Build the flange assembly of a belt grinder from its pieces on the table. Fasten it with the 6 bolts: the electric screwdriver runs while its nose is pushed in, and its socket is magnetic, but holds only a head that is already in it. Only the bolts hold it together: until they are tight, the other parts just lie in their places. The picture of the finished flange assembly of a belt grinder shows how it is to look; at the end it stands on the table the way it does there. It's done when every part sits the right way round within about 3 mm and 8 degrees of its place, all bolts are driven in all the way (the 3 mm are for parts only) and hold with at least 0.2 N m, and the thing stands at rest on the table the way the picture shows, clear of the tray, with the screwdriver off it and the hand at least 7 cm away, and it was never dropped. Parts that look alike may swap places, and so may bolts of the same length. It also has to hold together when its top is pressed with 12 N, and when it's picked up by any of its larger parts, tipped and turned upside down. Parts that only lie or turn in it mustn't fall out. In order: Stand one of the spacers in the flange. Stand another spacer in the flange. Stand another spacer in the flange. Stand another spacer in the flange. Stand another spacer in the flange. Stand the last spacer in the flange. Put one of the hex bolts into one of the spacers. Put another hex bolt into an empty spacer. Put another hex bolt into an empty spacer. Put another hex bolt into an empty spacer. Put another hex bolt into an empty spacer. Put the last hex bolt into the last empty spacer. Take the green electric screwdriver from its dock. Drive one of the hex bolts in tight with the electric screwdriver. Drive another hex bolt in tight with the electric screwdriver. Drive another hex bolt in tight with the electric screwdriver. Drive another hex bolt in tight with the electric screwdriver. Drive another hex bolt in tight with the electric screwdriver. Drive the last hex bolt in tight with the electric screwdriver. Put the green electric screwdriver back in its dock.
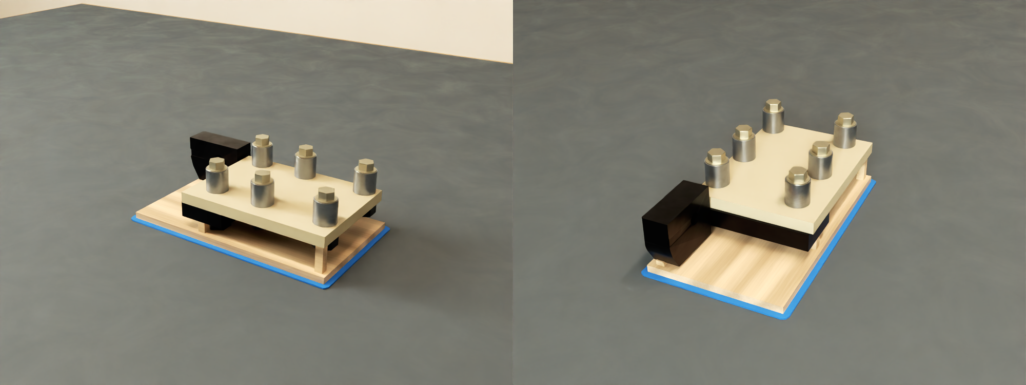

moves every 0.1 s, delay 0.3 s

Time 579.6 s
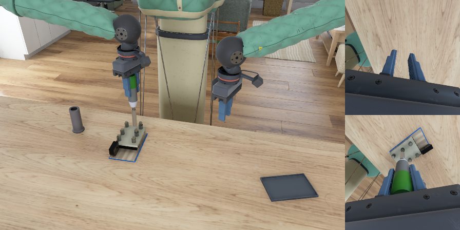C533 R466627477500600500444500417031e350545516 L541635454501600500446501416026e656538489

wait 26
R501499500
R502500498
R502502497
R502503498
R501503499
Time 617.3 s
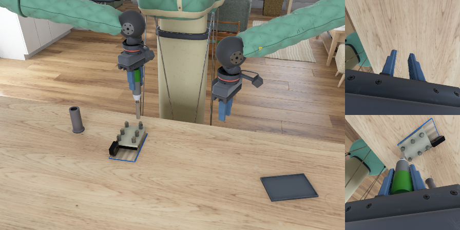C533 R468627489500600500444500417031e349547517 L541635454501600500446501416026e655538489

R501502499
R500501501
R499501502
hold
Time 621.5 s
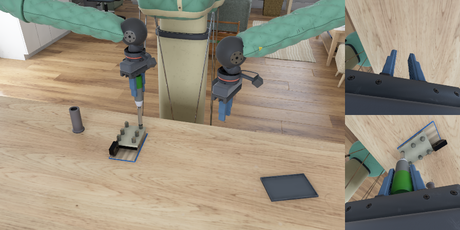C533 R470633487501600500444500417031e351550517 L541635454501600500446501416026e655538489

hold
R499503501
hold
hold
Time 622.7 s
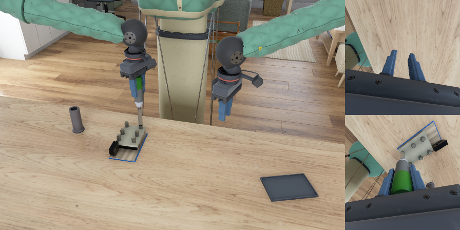C533 R470634487500600500444500417031e351551517 L541635454501600500446501416026e655538489

hold
R498503502
R498503502
R498504501
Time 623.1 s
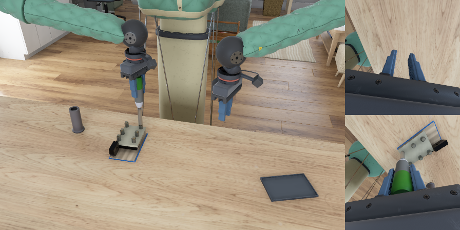C533 R470634487500600500444500417031e351551516 L541635454501600500446501416026e655538489

R498504501
R499498501500500500500
hold
hold
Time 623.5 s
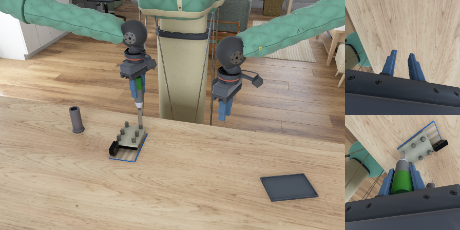C533 R470634487501600500444500417031e351551517 L541635454501600500446501416026e655538489

hold
hold
hold
hold
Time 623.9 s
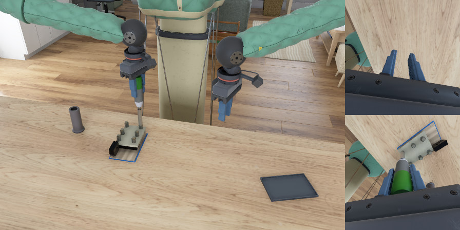C533 R470634487501600500444500417031e351551517 L541635454501600500446501416026e655538489

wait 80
R498499501500500501500
R498497501
R498491502
R497483502
R492474503
R486469503
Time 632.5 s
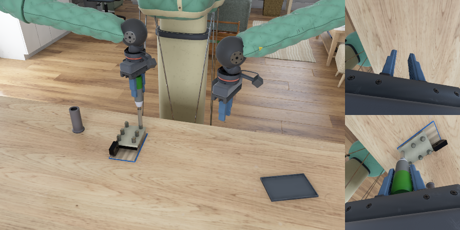C533 R470633487500600500444500417031e351551517 L541635454501600500446501416026e655538489

R474467504
R464466504
R455471505e467476533
R451477506500500499500
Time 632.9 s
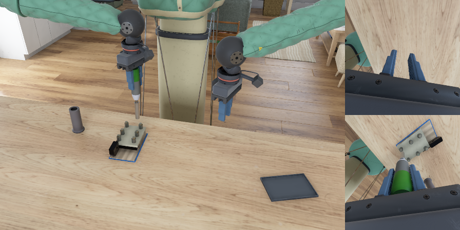C533 R467625488500600500444500417031e347546518 L541635454501600500446501416026e655538489

R449485508
R446491509e468488547
R444495510
R444495510
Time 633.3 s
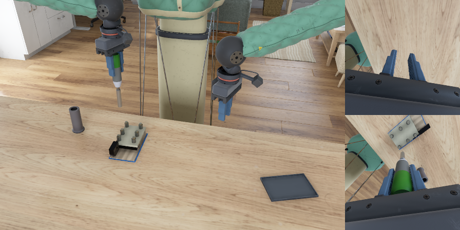C533 R450613489500600500444500417031e333536532 L541635454501600500446501416026e655538489

R445496510e476490551
R448500509
R457503508
R467505506
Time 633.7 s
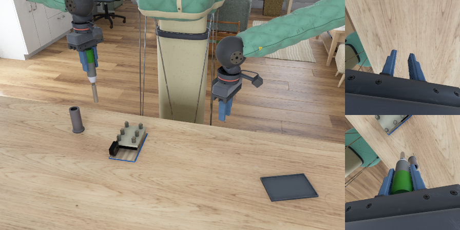C533 R427611492501600500444500417031e320532554 L541635454501600500446500416026e656539489

R480503503
R490501502
hold
hold
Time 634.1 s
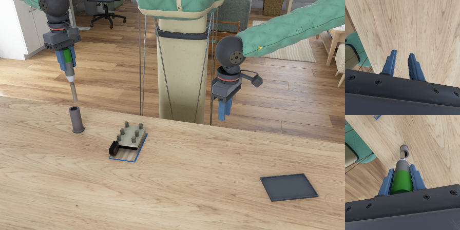C533 R409612495501600500444500417031e313530572 L541635454502600500446501416026e656538489

hold
hold
hold
hold
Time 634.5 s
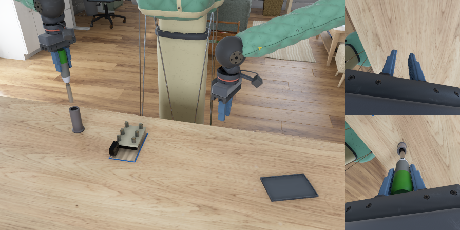C533 R406613495501600500444500417031e312530575 L541635454502600500446501416026e656538489

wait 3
R500502501e501499495
R501508502
R502518502
R502528502
R501534503499500499500
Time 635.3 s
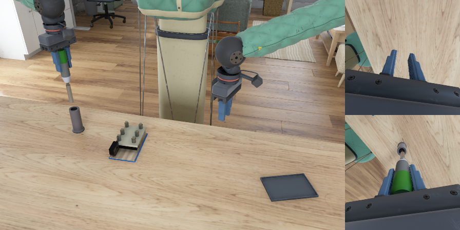C533 R406614495501600500444500417031e312529574 L541635454502600500446501416026e655538489

R501537504e504515492
R501535504
R502530503
R501521502
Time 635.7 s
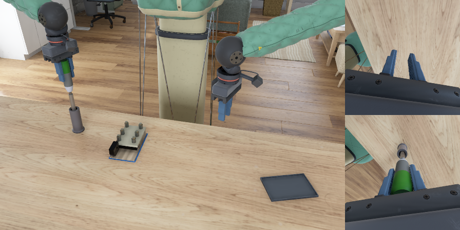C533 R406625496501600500444500417031e313534573 L541635454502600500446501416026e655538489

R500511501
R501503501
hold
R500498501
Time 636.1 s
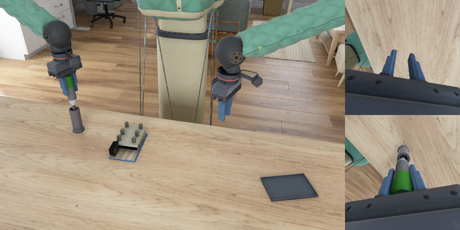C533 R407638496501600499444500417031e314539571 L541635454501600500446501416026e656538489

hold
R500498501
hold
R500500501
R500501500
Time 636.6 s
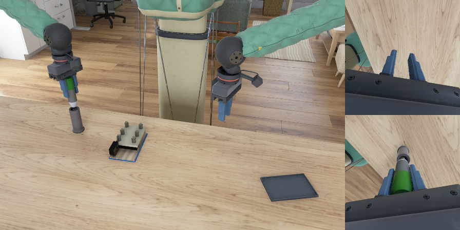C533 R407640496501600499444500417031e314540571 L541635454502600500446501416026e656538489

R500503500
R500503500
R500503501
R500503501
R500504502
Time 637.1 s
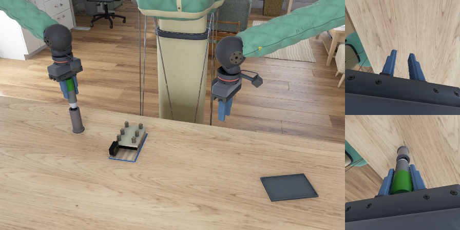C533 R407641496501600499444500417031e315540570 L541635454502600500446501416026e656538489

R500503501
R500502501
R500501501
hold
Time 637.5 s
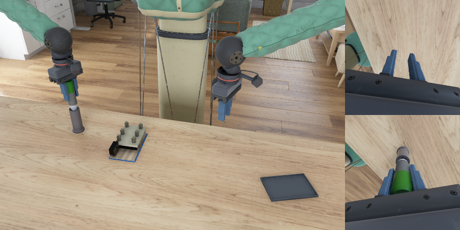C533 R407643496501600499444500417031e315541570 L541635454502600500446501416026e656538489

hold
R500498502
hold
R500498502501500500524
R500499502
hold
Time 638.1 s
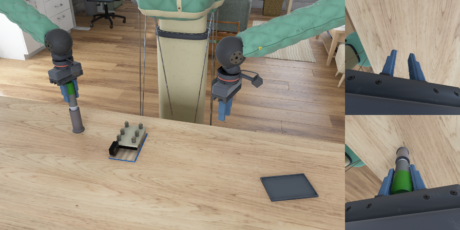C533 R407644496502600499444500417031e315542570 L541635454501600500446501416026e656538489

hold
hold
R500496501
R500491500
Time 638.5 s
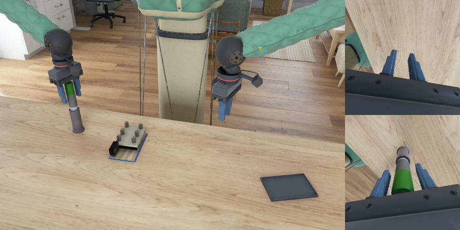C533 R406644496502600500444501417055e315542570 L541635454501600500446501416026e656538489

R500481501e500491497
R500472501
R499463502
R499458502
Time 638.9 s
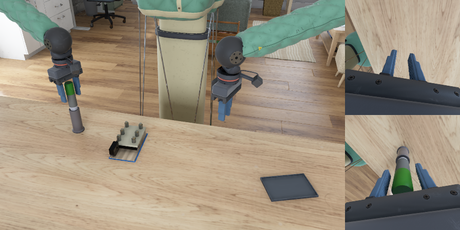C533 R406642496502600500444501417055e315541570 L541635454502600500446501416026e656538489

R499457502
R500459501e498484500
R500468501
R501478501
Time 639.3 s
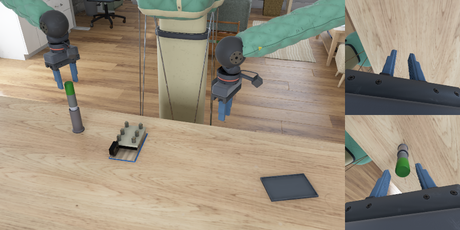C533 R406627496502600499444500417055e313536573 L541635454502600500446501416026e656538489

R501488501
R501495501
R500498501
hold
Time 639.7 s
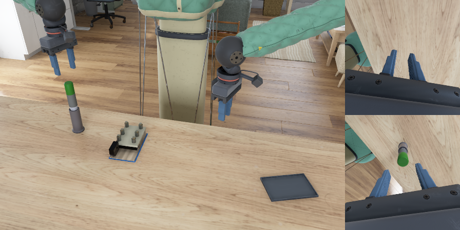C533 R406615496502600500444501417055e312530575 L541635454501600500446501416026e656539489

hold
hold
hold
hold
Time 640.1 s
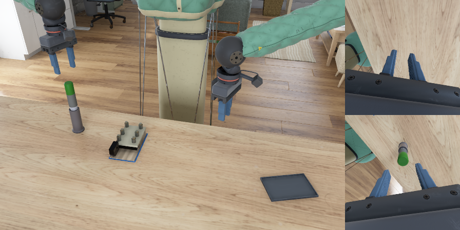C533 R406615496502600500444501417055e312530575 L541635454502600500446501416026e656539489

hold
hold
hold
hold
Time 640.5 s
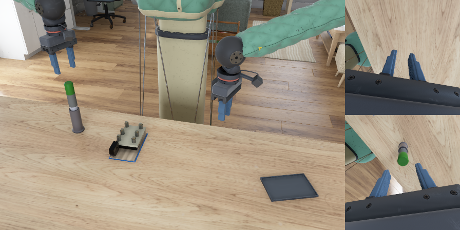C533 R406615496501600500444501417055e312530575 L541635454502600500446501416026e656539489

done
